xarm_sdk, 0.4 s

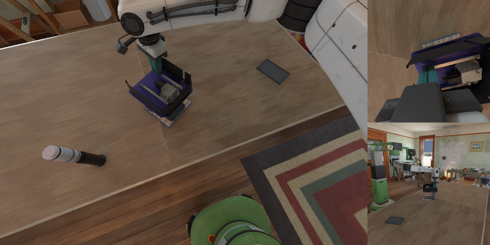R 888 142 159, 0 0 -100, -91 -42 0, 6. Base. Head -20 68. Camera 495 176 559, 34 -13 -93, -34 -94 0
arm.set_servo_cartesian([887.7, 142.3, 159.0, -179.9, 0.0, -65.1])
arm.set_gripper_position(56)
base.move(0.0, 0.0, 0.0)
head.move(-20.1, 68.5)

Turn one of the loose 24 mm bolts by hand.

arm.set_servo_cartesian([887.0, 142.6, 157.6, -179.8, 0.1, -65.1])
arm.set_gripper_position(128)
base.move(0.0, 0.1, 0.0)
head.move(-20.2, 68.4)
